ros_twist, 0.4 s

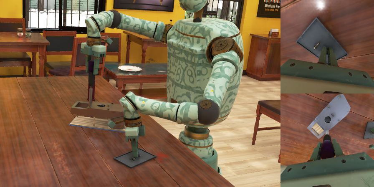R 531 -116 1031, 2 1 -100, -50 87 0, 35. L 446 235 778, -14 9 -99, -52 -86 0, 8. Base. Camera 1017 1432 1423, -41 -87 -29, -91 41 8

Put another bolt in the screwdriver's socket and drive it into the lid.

right_twist: {linear: {x: -0.002, y: 0.000, z: -0.002}, angular: {x: 0.00, y: 0.00, z: 0.00}}
right_gripper: {position: 0.025}
left_twist: {linear: {x: -0.003, y: -0.001, z: -0.003}, angular: {x: 0.00, y: 0.00, z: 0.00}}
left_gripper: {position: 0.009}
cmd_vel: {linear: {x: 0.000, y: 0.000}, angular: {z: 0.000}}
